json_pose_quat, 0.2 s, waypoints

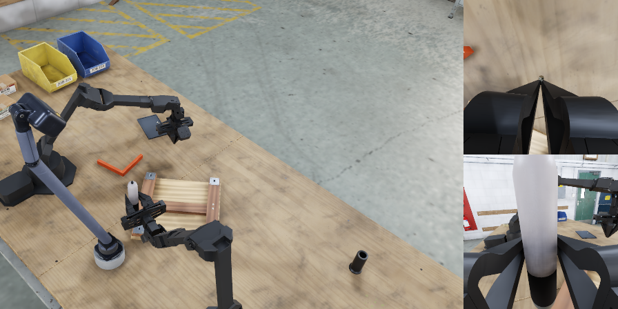R 133 35 187, 23 97 3, 97 -23 0, 32. L 506 222 75, 0 0 -100, 94 -34 0, 2. Camera -453 -778 1339, 59 43 -69, 66 -74 10
{"right": {"position": [0.133, 0.035, 0.187], "rotation": [0.446, -0.543, -0.433, -0.564], "gripper": 0.032}, "left": {"position": [0.506, 0.222, 0.075], "rotation": [0.001, -0.818, -0.575, 0.000], "gripper": 0.002}}

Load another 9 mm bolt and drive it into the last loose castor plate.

{"right": {"rotation": [0.442, -0.548, -0.432, -0.563], "gripper": 0.021}, "left": {"position": [0.487, 0.181, 0.077], "rotation": [0.002, -0.753, -0.658, 0.000], "gripper": 0.000}}
